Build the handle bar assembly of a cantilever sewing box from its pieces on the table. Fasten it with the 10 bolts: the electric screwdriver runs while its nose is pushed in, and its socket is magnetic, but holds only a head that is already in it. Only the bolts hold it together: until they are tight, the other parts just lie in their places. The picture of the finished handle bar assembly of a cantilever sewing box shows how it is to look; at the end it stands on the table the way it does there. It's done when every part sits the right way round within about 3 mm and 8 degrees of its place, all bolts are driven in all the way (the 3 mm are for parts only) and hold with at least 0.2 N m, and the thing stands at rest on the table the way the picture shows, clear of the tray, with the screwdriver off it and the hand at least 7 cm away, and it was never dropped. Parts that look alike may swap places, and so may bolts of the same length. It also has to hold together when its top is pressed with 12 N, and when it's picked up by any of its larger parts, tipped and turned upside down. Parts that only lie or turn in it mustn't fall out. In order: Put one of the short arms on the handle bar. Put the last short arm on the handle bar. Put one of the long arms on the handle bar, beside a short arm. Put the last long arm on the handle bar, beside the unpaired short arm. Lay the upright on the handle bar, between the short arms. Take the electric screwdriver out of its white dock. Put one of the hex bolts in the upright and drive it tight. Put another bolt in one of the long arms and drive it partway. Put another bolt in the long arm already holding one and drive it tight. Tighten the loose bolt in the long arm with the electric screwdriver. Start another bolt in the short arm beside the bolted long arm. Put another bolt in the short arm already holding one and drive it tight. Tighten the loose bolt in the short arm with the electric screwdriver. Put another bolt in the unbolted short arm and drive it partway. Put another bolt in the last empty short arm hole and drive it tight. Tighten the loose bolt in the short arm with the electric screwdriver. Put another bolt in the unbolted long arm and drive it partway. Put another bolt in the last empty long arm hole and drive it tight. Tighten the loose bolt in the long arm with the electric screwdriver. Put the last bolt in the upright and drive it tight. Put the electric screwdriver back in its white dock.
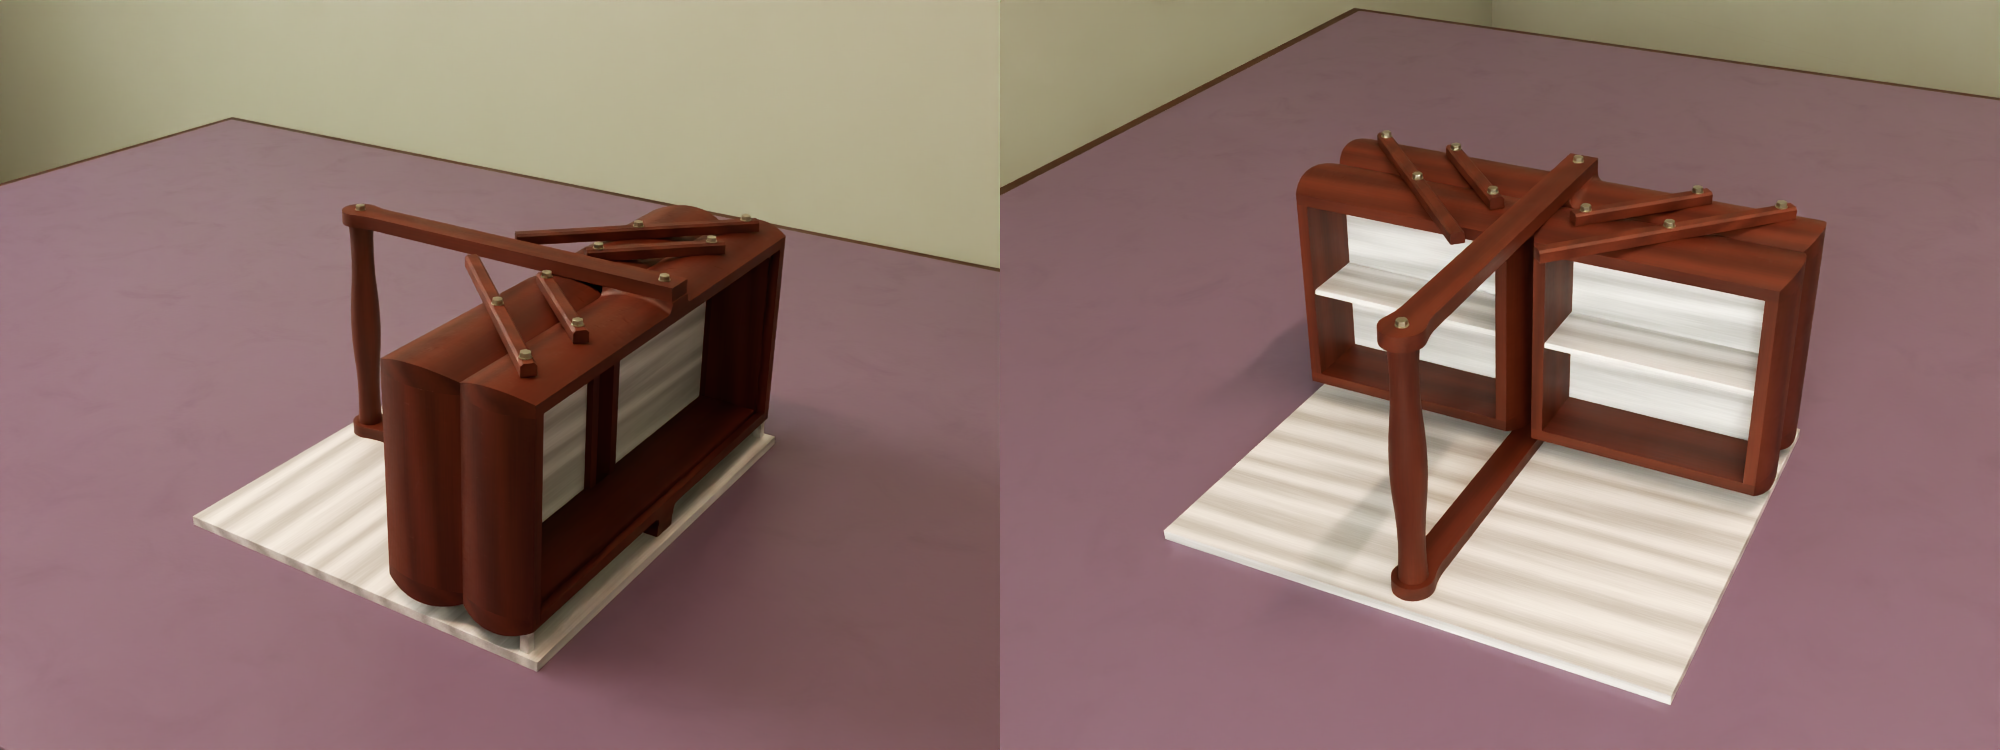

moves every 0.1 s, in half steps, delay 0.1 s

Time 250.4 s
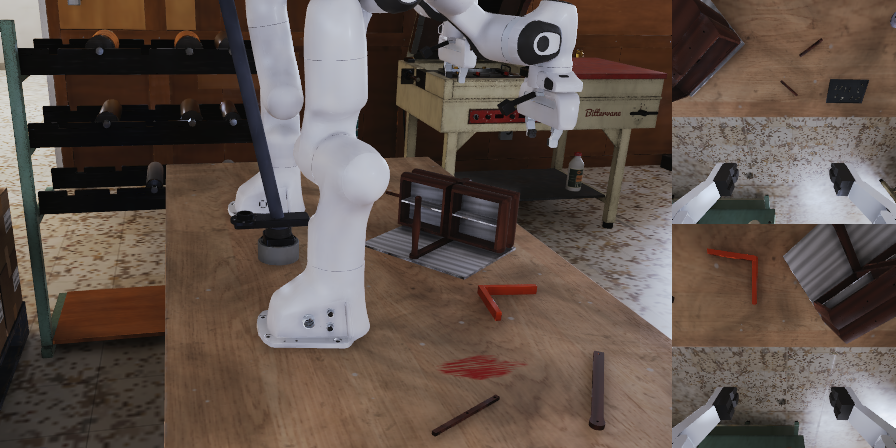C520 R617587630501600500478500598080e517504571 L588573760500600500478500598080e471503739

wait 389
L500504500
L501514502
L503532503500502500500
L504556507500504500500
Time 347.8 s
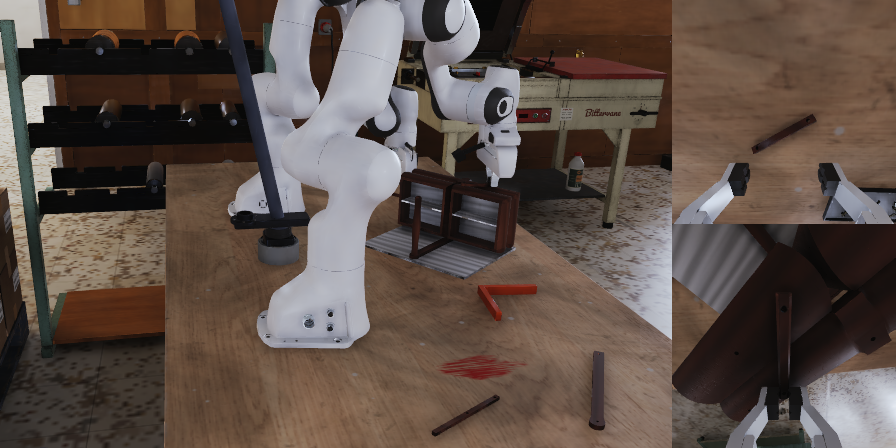C520 R604626678502600502490499600008e536517597 L554656776500600500475500597059e496511758

hold
R500506500
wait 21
R498504500
R498502500
hold
R498502500500500500514
R500502500500500500509
hold
hold
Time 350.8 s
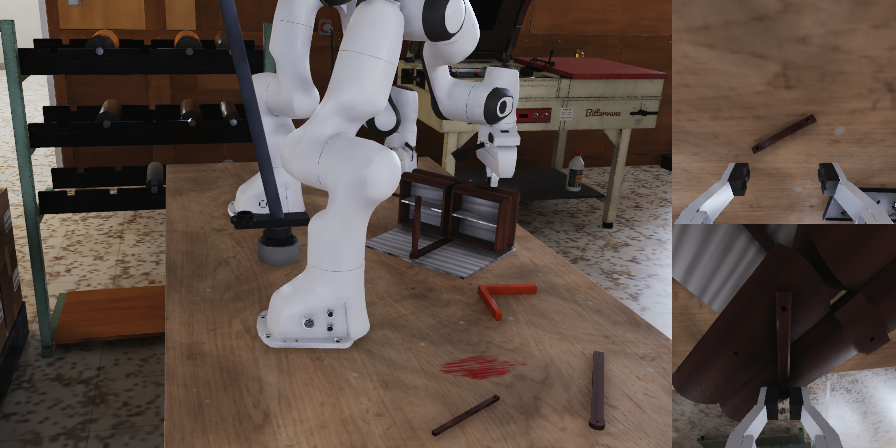C520 R603626678502600502490499600016e536517597 L554656776500600500475500597059e496511758

hold
hold
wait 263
R498498500 L500500500500502500465
R498490500 L500502498503506503500
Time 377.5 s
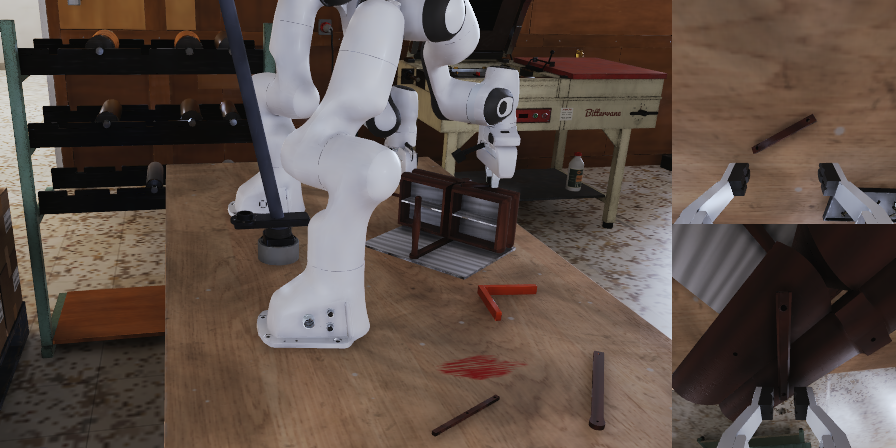C520 R603627678502600502490499600017e536517597 L554656776500600500475500597059e496511758

R498480500 L500502498506514508500e504502501
R500464500 L503504495509528515500
R501450502 L503506497514538520500
R501440502 L504510493514546526500
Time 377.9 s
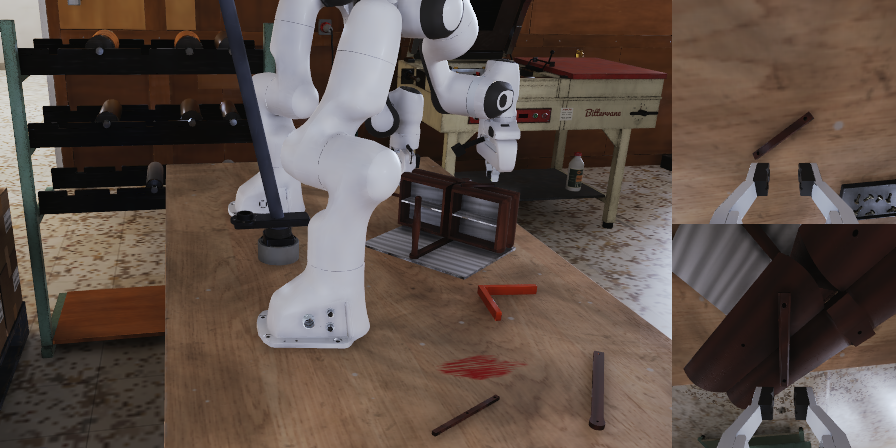C520 R603623677502600502490499600017e535516596 L554656776495600504486495599024e497512758

R500444500 L505510495513548530500
R502458500 L506510493511548532500
R502476499 L506508493511546532500
R500490500 L504508493508546535500
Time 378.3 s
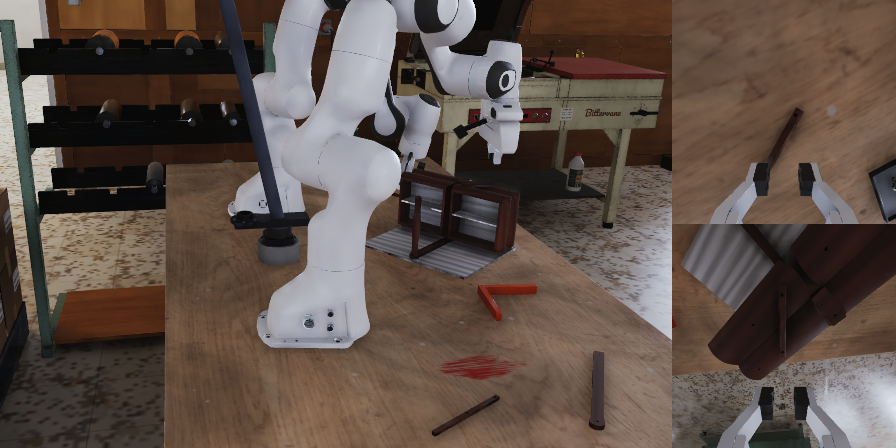C520 R603611678502600502490498600017e532513593 L555659774476595520527487595024e502514757

L506508493505544536500
R500500500 L506508493503540536500
L503508495504536532500
L503504495502526523500
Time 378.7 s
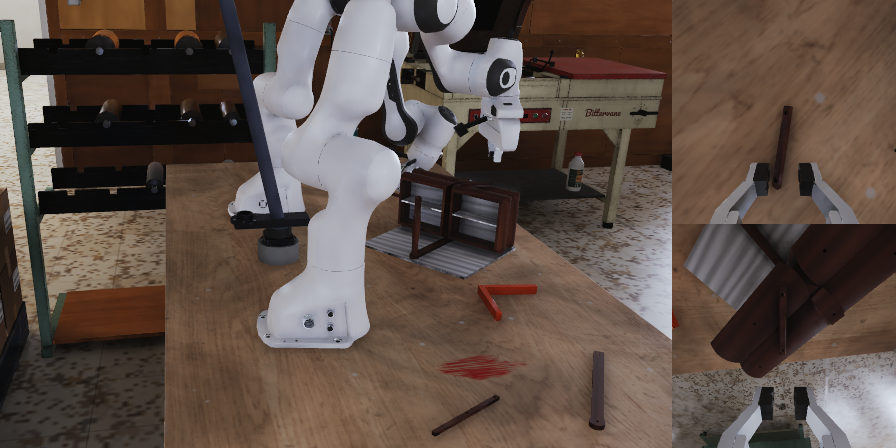C520 R603610678502600502490499600017e531513592 L556660773461586533558495581024e509518756

L501502496500514515500
L500500498500506506500
hold
hold
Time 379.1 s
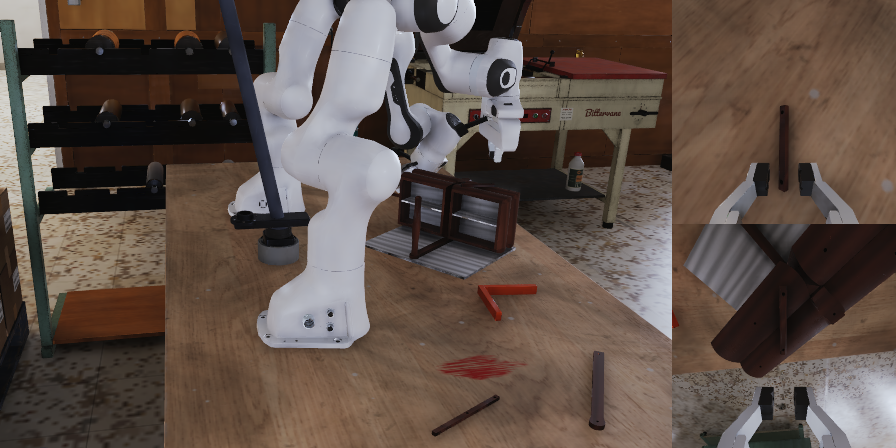C520 R604610678502600502490499600017e531513592 L557661773457582538567500575024e512520756

hold
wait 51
L500504500
L500506500500502500500
L500508500500504500500
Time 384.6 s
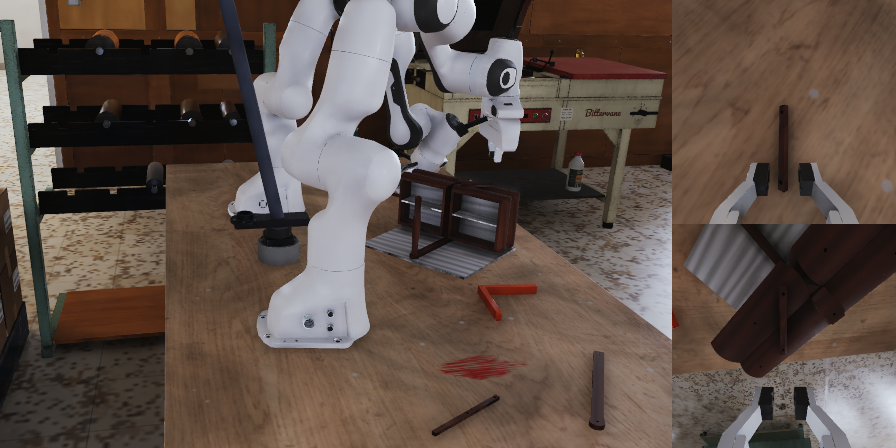C520 R604610678502600502490499600017e531513592 L557661773457582538566500575024e513520756

L498508500
L498510500
L500510500
L500508500
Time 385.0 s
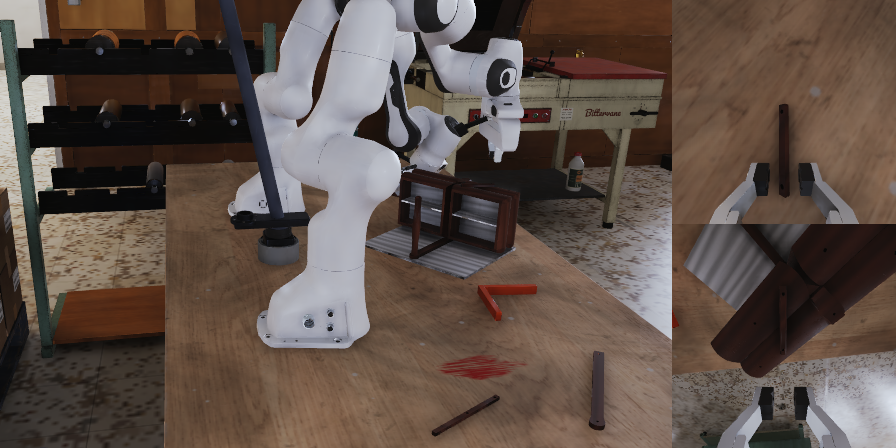C520 R604610678502600502490499600017e531513592 L556663773458582539568500574024e514521756

L500504500
L500504500
L500504500
L500504500
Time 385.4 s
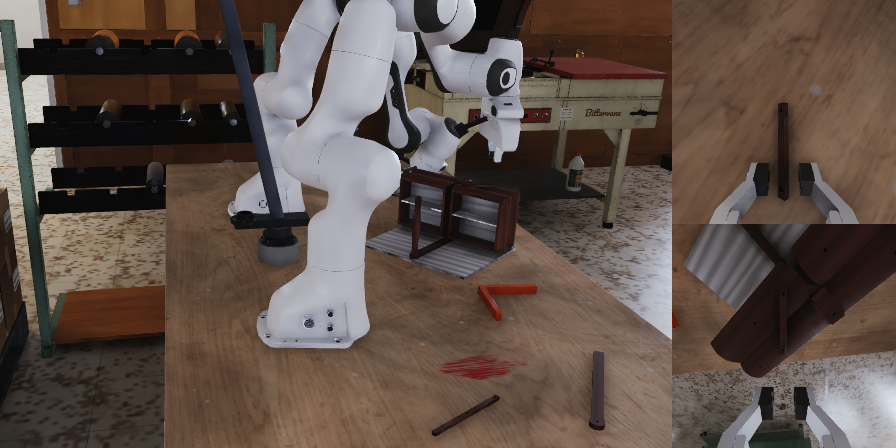C520 R604610678502600502490499600017e531513592 L556664773458582539568500574024e515522757

L500504500
hold
L500502500
L500502500
